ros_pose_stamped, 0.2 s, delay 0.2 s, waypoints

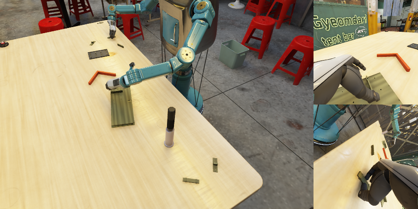R 414 -482 -1, 37 -6 -93, 17 99 0, 4, tips 17 32 107, 18 59 108, 6 43 74. L 636 216 66, -20 -54 -82, -94 33 1, 52, tips 16 -1 125, 15 -93 126, 6 -43 74. Base. Camera 883 1118 833, -35 -61 -71, -87 49 1
right_pose: {position: {x: 0.4143, y: -0.4825, z: -0.0009}, orientation: {x: 0.085, y: 0.978, z: -0.015, w: 0.189}}
right_gripper: {position: 0.0043}
right_thumb: {thumb_x: 0.0173, thumb_y: 0.0321, thumb_z: 0.1068}
right_index: {index_x: 0.0181, index_y: 0.0594, index_z: 0.1081}
right_middle: {middle_x: 0.0064, middle_y: 0.0434, middle_z: 0.0740}
left_pose: {position: {x: 0.6364, y: 0.2157, z: 0.0661}, orientation: {x: 0.551, y: -0.779, z: 0.171, w: 0.247}}
left_gripper: {position: 0.0521}
left_thumb: {thumb_x: 0.0156, thumb_y: -0.0009, thumb_z: 0.1247}
left_index: {index_x: 0.0151, index_y: -0.0927, index_z: 0.1257}
left_middle: {middle_x: 0.0064, middle_y: -0.0434, middle_z: 0.0741}
base: {forward: 0.0000, left: 0.0000, turn_left: 0.000}

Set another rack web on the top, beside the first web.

right_pose: {position: {x: 0.4144, y: -0.4827, z: -0.0015}, orientation: {x: 0.081, y: 0.979, z: -0.014, w: 0.189}}
right_gripper: {position: 0.0000}
right_thumb: {thumb_x: 0.0185, thumb_y: 0.0366, thumb_z: 0.1041}
right_index: {index_x: 0.0194, index_y: 0.0532, index_z: 0.1056}
right_middle: {middle_x: 0.0064, middle_y: 0.0434, middle_z: 0.0684}
left_pose: {position: {x: 0.6365, y: 0.2156, z: 0.0661}, orientation: {x: 0.551, y: -0.779, z: 0.171, w: 0.247}}
left_gripper: {position: 0.0523}
left_thumb: {thumb_x: 0.0156, thumb_y: -0.0012, thumb_z: 0.1247}
left_index: {index_x: 0.0151, index_y: -0.0928, index_z: 0.1257}
left_middle: {middle_x: 0.0064, middle_y: -0.0435, middle_z: 0.0738}
base: {forward: 0.0004, left: 0.0005, turn_left: 0.000}
